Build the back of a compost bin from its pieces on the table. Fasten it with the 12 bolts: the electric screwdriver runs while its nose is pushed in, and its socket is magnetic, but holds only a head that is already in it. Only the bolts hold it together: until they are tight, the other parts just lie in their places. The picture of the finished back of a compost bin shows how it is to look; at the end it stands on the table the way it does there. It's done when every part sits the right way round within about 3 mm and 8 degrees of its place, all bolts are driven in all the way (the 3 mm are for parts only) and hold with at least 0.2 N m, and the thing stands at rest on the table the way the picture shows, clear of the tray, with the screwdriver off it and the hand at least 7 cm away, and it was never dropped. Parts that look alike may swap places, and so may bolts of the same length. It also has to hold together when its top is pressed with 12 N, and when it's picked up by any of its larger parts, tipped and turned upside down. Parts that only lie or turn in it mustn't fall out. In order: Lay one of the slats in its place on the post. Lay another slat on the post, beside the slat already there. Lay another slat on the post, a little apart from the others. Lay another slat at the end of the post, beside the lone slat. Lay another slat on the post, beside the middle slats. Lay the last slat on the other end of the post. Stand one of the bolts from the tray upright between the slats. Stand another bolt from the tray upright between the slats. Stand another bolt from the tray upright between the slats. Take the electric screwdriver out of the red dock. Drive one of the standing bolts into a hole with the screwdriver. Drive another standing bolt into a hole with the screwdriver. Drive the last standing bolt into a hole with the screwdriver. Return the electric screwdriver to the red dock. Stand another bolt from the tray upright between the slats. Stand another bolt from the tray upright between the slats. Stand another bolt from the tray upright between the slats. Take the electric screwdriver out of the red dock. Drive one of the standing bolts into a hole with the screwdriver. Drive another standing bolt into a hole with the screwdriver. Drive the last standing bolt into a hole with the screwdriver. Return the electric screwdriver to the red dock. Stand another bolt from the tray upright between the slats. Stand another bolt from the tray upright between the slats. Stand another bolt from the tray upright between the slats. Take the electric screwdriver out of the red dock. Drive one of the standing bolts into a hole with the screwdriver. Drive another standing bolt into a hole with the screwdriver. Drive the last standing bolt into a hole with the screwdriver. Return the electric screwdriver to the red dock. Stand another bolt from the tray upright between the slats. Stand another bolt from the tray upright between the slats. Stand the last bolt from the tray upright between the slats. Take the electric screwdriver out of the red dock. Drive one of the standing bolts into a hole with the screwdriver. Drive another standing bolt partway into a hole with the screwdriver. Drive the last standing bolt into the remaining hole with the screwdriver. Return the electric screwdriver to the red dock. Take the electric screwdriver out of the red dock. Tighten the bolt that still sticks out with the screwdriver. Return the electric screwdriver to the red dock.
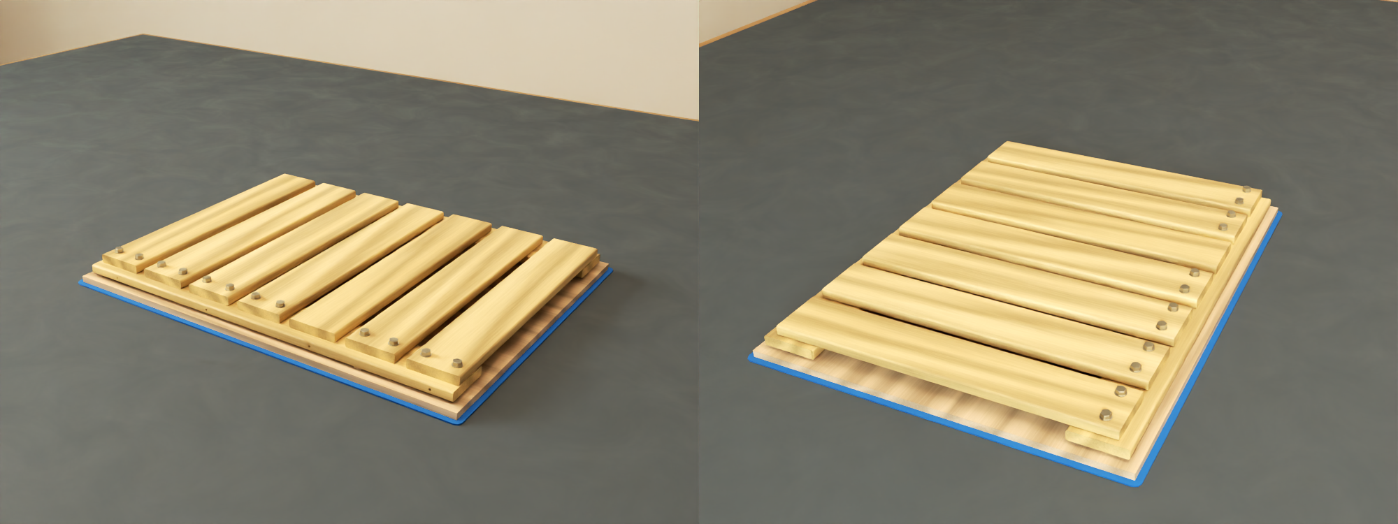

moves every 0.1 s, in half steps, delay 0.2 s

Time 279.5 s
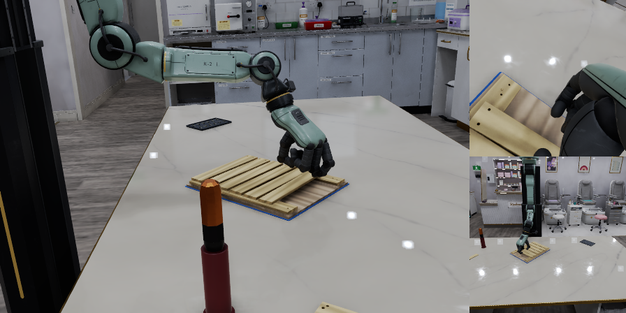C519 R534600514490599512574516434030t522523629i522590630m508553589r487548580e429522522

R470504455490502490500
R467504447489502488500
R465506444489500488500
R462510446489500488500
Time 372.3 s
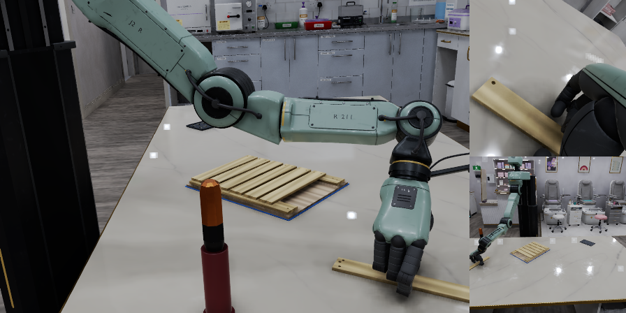C519 R565612415502600500452501412030t522523628i522591631m508553589r487548580e492543466

R499466498500494500500i500499499
R497468500500488500500i501495497
R497478500500480500500
R497486500500470500500
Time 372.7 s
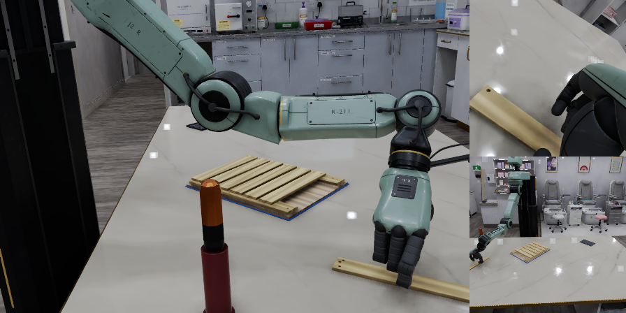C519 R564606415502600500456501410031t522523628i521593632m508553589r487548580e489546466

R496494501500466500500i500499500
R496498501500466500500i500499500
R497498502500464500500
R497500502500464500500
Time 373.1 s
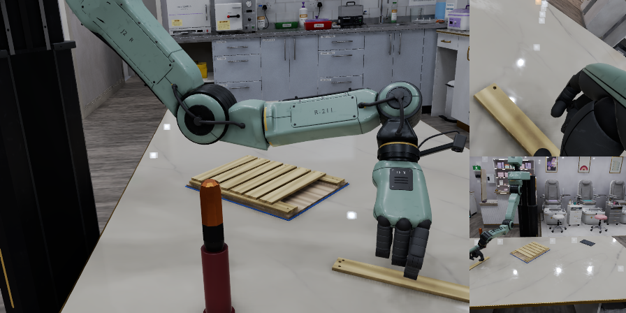C519 R563604416501600501479501402030t522523628i522590630m508553589r487548580e481552468

R496500501499466498500
R497500500499466498500
R498498501500464500500
R498498501500464500500
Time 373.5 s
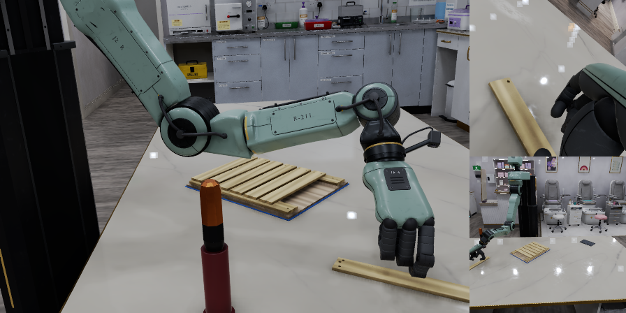C519 R563604416501600501506501400030t522523628i522590630m508553589r487548580e473558469

R497500502502466499500
R497502502502466499500
R496500501500464500500
R496498501499464498500
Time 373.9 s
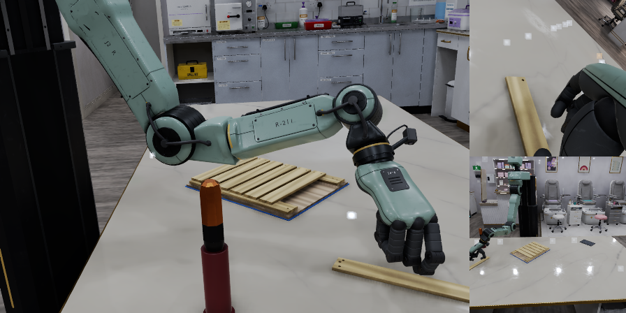C519 R562604417500600502533501406030t522523628i522590630m508553589r487548580e466562469

R496500501500466497500
R498500501502466499500
R497498502500466500500
R496498501500464500500
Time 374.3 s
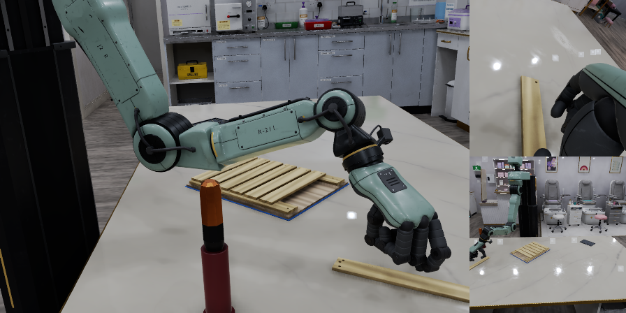C519 R561604417501600501558501419030t522523628i522590630m508553589r487548580e460564469

R497498500502464499500
R497500500502466499500
R497500500500466500500
R496498501500464500500
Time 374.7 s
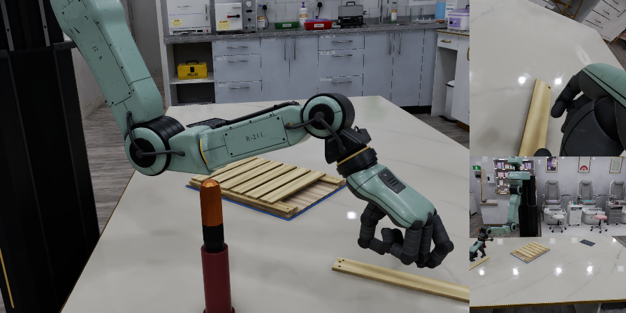C519 R560603418500600501578501438030t522523628i522590630m508553589r487548580e457565467

R497498502502464499500
R497498502502466499500
R497498500500466500500
R497498500500464500500
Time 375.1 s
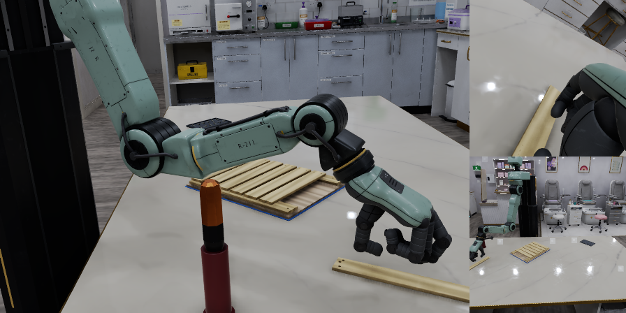C519 R559603418500600501592501461030t522523628i522590630m508553589r487548580e456565465

R496498501501464502500
R496498501501466502500
R496498501502466499500
R498500501502464499500
